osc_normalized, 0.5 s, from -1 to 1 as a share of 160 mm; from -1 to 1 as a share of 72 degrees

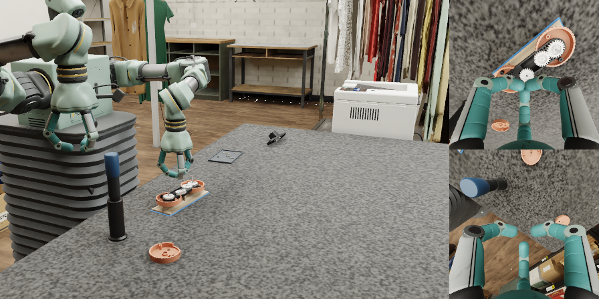R 450 -437 270, 0 0 -100, 17 -99 0, 25, tips 0 -21 133, 18 10 133, -18 10 132. L 480 -73 83, -1 1 -100, 29 96 1, 1, tips 0 10 131, 7 -4 131, -6 -3 131. Base. Camera 1103 -1154 555, -38 88 -30, 92 40 0

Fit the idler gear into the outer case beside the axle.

[0.000, 0.000, 0.000, 0.000, 0.000, 0.000, 0.65, 0.000, 0.000, 0.000, 0.000, 0.000, 0.000, 0.000, 0.000, 0.000, 0.040, -0.005, -0.075, -0.009, -0.036, -0.087, 0.45, 0.000, 0.080, 0.013, 0.087, -0.051, 0.006, -0.094, -0.052, 0.012, 0.000, 0.000, 0.000]
